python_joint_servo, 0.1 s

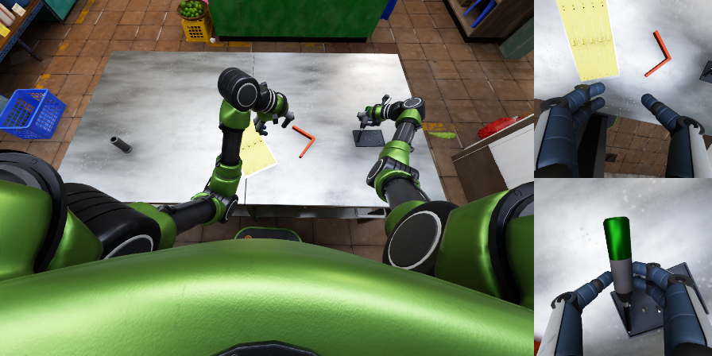R joints 29 38 50 50 -82 63, 715 -449 817, 41 -1 -91, -25 -96 -10, 23, tips 0 -21 144, 12 19 145, -12 20 146. L joints -22 17 130 32 -106 145, 480 0 1047, 18 -7 -98, 26 -96 12, 50, tips 0 34 145, 12 -33 146, -12 -33 146. Torso joints 597. Base. Camera 90 1 1576, 36 2 -93, 6 -100 0
right.servo_j([0.509, 0.660, 0.876, 0.880, -1.433, 1.098])
right.gripper.move(0.023)
right.move_thumb(0.000, -0.021, 0.144)
right.move_index(0.012, 0.019, 0.145)
right.move_middle(-0.012, 0.020, 0.146)
left.servo_j([-0.381, 0.300, 2.271, 0.559, -1.855, 2.530])
left.gripper.move(0.050)
left.move_thumb(0.000, 0.034, 0.145)
left.move_index(0.012, -0.033, 0.146)
left.move_middle(-0.012, -0.033, 0.146)
torso.move(0.597)
base.move(0.000, 0.000, 0.000)

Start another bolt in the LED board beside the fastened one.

right.servo_j([0.512, 0.628, 0.954, 0.900, -1.427, 1.072])
right.gripper.move(0.009)
right.move_thumb(0.000, -0.004, 0.138)
right.move_index(0.012, 0.005, 0.140)
right.move_middle(-0.012, 0.005, 0.140)
left.move_thumb(0.000, 0.035, 0.145)
